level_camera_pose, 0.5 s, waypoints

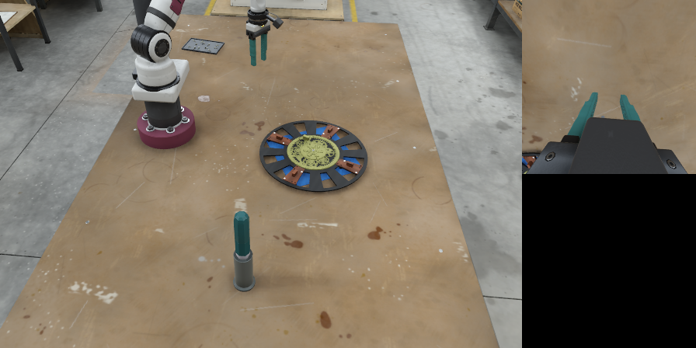R -7 737 1360, 1 100 -1, 66 0 75, 42. Camera 1563, 0 69 72, 100 0 0
R498684590501600499566500575042

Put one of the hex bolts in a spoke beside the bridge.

R479683614500600500554500584034
